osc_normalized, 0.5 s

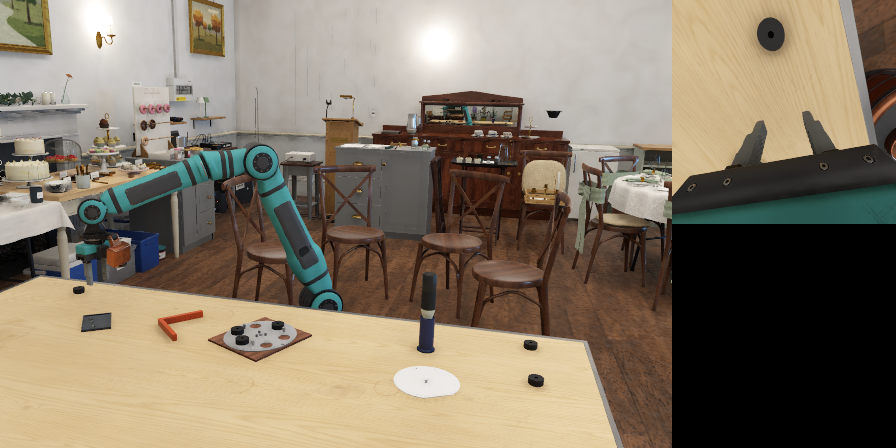R 237 -751 68, 1 1 -100, -78 63 0, 51. Base. Camera 2099 -322 671, -96 17 -23, 18 98 2

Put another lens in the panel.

[-0.340, -0.373, -0.136, -0.004, -0.010, 0.022, 0.04, 0.000, 0.000, 0.000]
